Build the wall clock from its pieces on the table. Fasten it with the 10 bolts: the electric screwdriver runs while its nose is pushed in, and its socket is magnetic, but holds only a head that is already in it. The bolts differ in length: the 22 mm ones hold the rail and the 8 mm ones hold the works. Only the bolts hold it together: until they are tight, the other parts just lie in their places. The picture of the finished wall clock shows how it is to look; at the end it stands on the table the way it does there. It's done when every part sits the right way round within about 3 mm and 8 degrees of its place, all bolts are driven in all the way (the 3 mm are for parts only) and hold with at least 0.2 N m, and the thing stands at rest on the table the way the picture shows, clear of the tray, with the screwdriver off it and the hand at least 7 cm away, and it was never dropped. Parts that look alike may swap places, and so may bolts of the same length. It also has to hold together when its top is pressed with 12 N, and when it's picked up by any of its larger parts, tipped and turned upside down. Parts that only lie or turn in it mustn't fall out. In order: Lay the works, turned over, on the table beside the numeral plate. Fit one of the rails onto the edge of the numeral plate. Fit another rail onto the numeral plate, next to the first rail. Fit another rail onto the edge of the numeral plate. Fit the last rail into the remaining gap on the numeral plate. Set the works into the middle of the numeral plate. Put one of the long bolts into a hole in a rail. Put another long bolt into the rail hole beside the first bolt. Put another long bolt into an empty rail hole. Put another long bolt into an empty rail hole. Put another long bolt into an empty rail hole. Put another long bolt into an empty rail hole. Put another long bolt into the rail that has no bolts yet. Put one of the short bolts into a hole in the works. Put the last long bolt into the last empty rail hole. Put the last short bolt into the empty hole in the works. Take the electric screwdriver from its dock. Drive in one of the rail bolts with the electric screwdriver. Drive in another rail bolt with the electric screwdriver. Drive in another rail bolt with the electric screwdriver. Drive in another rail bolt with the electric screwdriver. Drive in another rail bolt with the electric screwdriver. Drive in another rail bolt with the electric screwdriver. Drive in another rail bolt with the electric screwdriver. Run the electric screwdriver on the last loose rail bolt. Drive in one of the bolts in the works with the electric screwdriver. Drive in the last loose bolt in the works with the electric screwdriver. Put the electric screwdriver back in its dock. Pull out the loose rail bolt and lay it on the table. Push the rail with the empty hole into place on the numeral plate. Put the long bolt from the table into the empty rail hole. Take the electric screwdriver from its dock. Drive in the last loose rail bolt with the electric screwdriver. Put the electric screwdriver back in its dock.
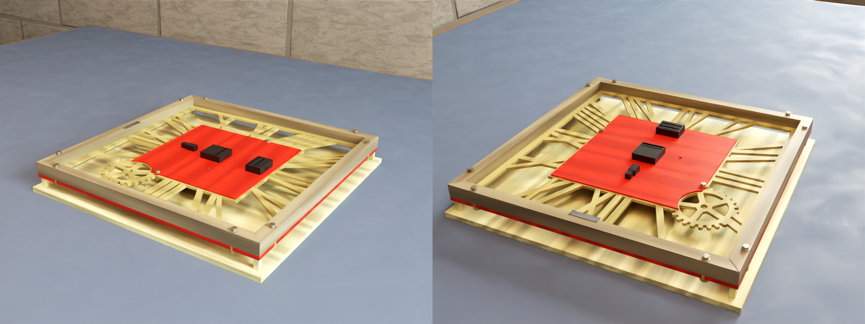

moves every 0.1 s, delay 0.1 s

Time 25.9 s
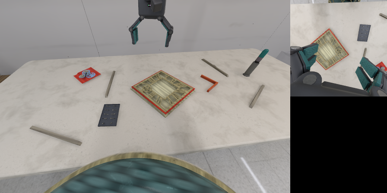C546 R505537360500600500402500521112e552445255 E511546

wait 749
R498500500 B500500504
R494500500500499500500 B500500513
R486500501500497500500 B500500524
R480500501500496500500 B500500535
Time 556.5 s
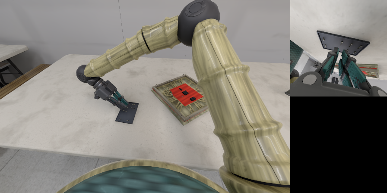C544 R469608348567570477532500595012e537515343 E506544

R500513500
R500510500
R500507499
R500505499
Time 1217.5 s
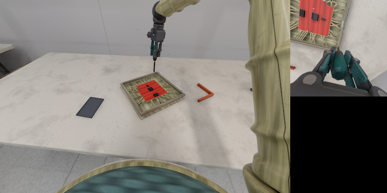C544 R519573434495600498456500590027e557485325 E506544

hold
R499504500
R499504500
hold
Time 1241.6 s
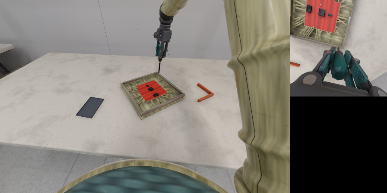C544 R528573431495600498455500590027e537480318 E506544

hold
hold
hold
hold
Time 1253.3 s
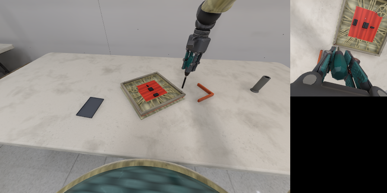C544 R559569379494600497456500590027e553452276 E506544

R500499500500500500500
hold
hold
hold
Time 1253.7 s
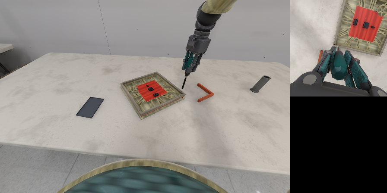C544 R559569379494600497456500590027e553452276 E506544

hold
hold
hold
hold
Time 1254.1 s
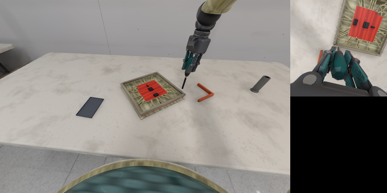C544 R559569379494600497456500590027e553452276 E506544

hold
hold
hold
hold
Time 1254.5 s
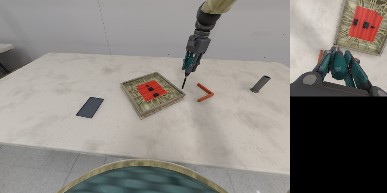C544 R559569379494600497456500590027e553452277 E506544

hold
hold
hold
hold
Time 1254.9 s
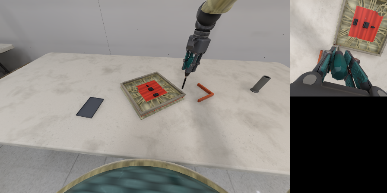C544 R559569379494600497456500590027e553452277 E506544

hold
hold
hold
hold
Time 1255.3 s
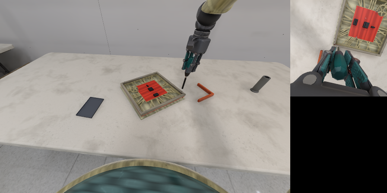C544 R559569379494600497456500590027e553452277 E506544

hold
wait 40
R499501498
R498503496
R498504496
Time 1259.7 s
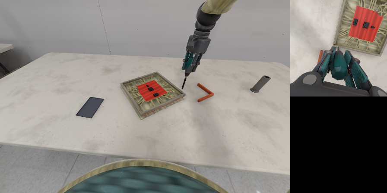C544 R559570378494600497456500590027e553452276 E506544

R500504497
R501503499
R501502500
R501501500
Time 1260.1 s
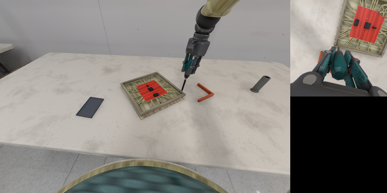C544 R559572377494600497456500590027e553452277 E506544

R500501500
R500501500
R500501499
R500501499
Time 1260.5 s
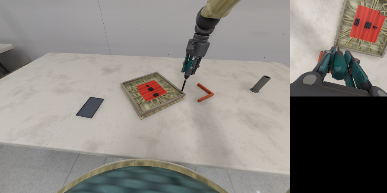C544 R559573377494600497456500590027e553452277 E506544

R500501500
hold
R500500500
R499499500
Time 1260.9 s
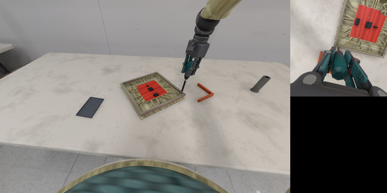C544 R559573377494600497456500590027e553452277 E506544

R499497500
R499496500
R500496500
R500497499
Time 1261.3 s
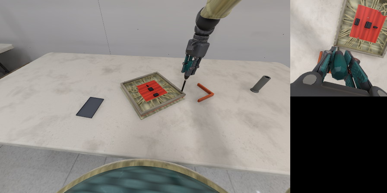C544 R559573377494600497456500590027e553452277 E506544

R499498499
R498498499
R498499499
R498499499
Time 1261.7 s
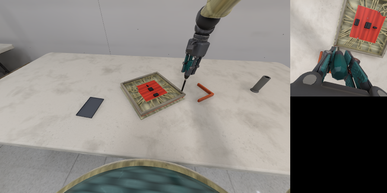C544 R558572377494600497456500590027e553452277 E506544

hold
R499500499
R499501500
R499501500
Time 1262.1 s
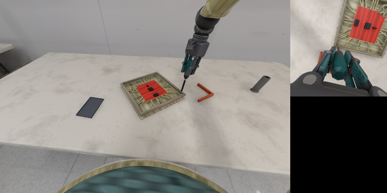C544 R558572377494600497456500590027e553452277 E506544

hold
hold
R500499500
hold
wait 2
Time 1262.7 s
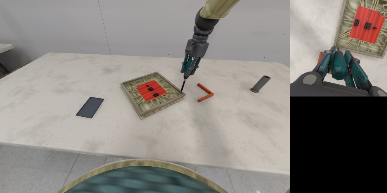C544 R558573377494600497456500590027e553452277 E506544

hold
R500500500
R500502500
R499503499
R499503499
R499504499
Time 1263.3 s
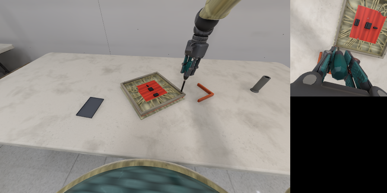C544 R558574377495600497456500590027e552452277 E506544

R500504500
hold
hold
R499504499
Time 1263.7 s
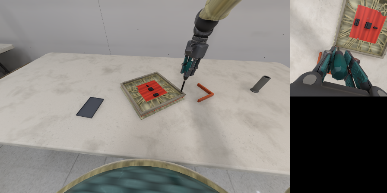C544 R558574377494600498456500590027e553452277 E506544

hold
hold
hold
hold
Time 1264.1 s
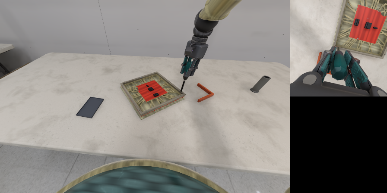C544 R558574377494600497456500590027e553452278 E506544

hold
R500504499
hold
hold
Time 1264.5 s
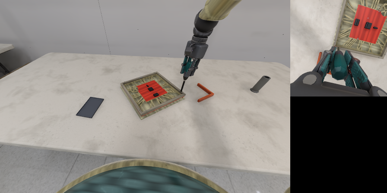C544 R558574377494600498456500590027e553452278 E506544

hold
hold
hold
R500504499
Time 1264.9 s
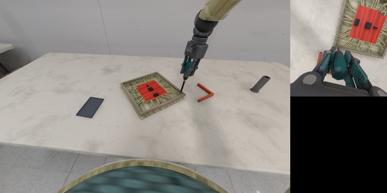C544 R558574377494600497456500590027e553452278 E506544

hold
hold
hold
hold
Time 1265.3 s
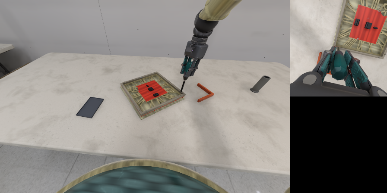C544 R558574377494600497456500590027e553452278 E506544

hold
hold
R500505499
hold
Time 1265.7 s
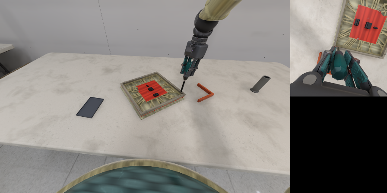C544 R558574377494600498456500590027e553452278 E506544

R500504499
hold
hold
hold
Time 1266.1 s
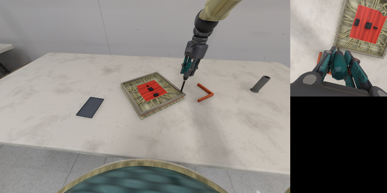C544 R558574377494600498456500590027e553452278 E506544

hold
hold
hold
hold
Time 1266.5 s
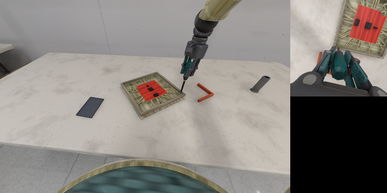C544 R558574377494600497456500590027e553452278 E506544

hold
hold
hold
hold
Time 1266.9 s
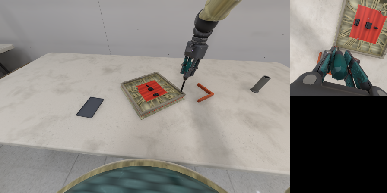C544 R558574377494600498456500590027e553452278 E506544

hold
hold
hold
hold
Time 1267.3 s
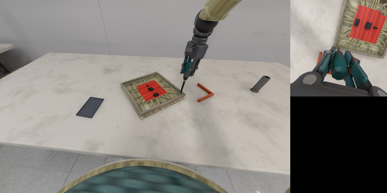C544 R558574377494600497456500590027e553452278 E506544

hold
hold
hold
hold
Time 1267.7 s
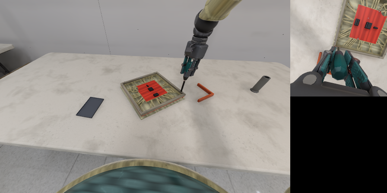C544 R558574377494600497456500590027e553452278 E506544

hold
hold
hold
hold
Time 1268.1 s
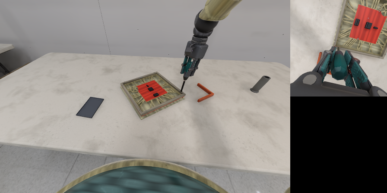C544 R558574377494600497456500590027e553452278 E506544

hold
hold
hold
hold
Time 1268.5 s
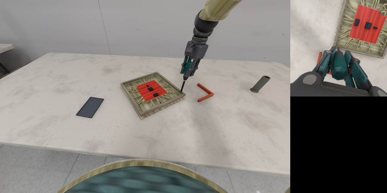C544 R558574377494600498456500590027e553452278 E506544

hold
hold
hold
hold
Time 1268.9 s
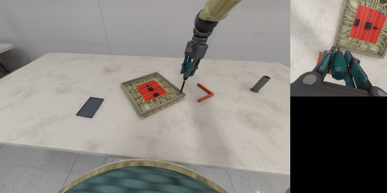C544 R558574377494600497456500590027e553452278 E506544

hold
hold
hold
hold
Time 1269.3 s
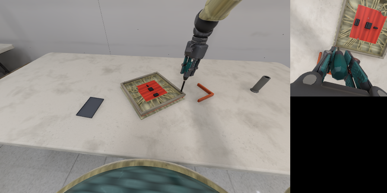C544 R558574377494600497456500590027e553452278 E506544

hold
hold
hold
hold
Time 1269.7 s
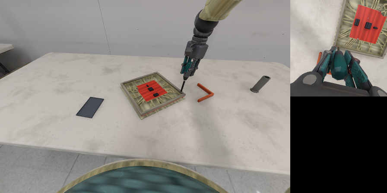C544 R558574377494600497456500590027e553452278 E506544

Re457505506
hold
hold
R501505500
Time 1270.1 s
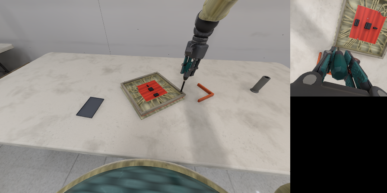C544 R558575377494600497456500590027e543453279 E506544

hold
hold
hold
hold
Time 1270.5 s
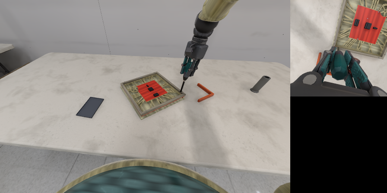C544 R558575377493600497456499590027e543453279 E506544

hold
R500503499
hold
hold
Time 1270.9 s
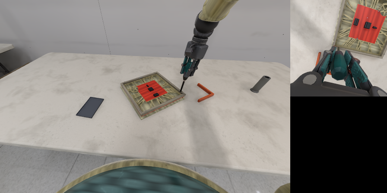C544 R558575377493600498456499590027e543453279 E506544

hold
hold
hold
hold
